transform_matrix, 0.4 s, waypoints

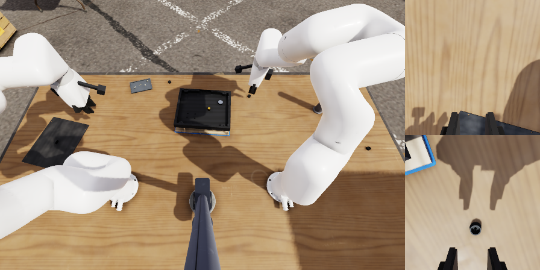R 527 -253 80, -1 0 -100, 93 -37 -1, 30. L 334 446 195, 0 -1 -100, -100 -7 0, 26. Head 0 63. Camera -97 0 788, 45 0 -89, 0 -100 0
right matrix: 0.373 0.928 -0.010 0.527 0.928 -0.373 0.000 -0.253 -0.004 -0.009 -1.000 0.080; gripper: 0.030
left matrix: 0.074 -0.997 -0.004 0.334 -0.997 -0.074 -0.008 0.446 0.007 0.005 -1.000 0.195; gripper: 0.026
head: -0.001 1.100

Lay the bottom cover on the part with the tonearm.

right matrix: 0.426 0.905 0.002 0.530 0.905 -0.426 0.000 -0.255 0.001 0.001 -1.000 0.062
left matrix: 0.519 -0.855 0.003 0.311 -0.855 -0.519 0.000 0.534 0.002 -0.003 -1.000 0.156
head: -0.003 1.100
